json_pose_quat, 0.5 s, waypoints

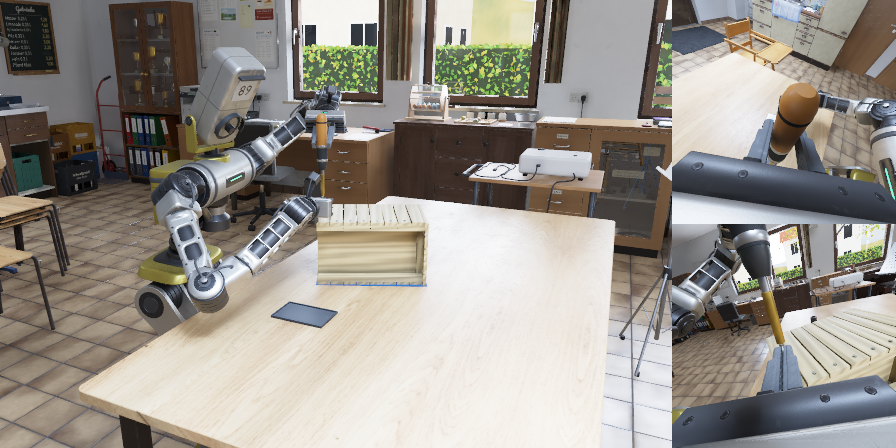R 363 26 253, -1 99 -11, 100 1 0, 2. L 364 28 420, 15 -85 -51, -99 -17 0, 30. Base. Camera 846 -1460 662, -27 92 -29, 96 28 0
{"right": {"position": [0.363, 0.026, 0.253], "rotation": [0.475, -0.525, -0.529, -0.468], "gripper": 0.002}, "left": {"position": [0.364, 0.028, 0.420], "rotation": [0.317, 0.665, -0.560, 0.379], "gripper": 0.030}, "base": [0.000, 0.000, 0.000]}

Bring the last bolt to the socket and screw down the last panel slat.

{"right": {"gripper": 0.000}, "left": {"position": [0.365, 0.027, 0.412], "gripper": 0.000}}
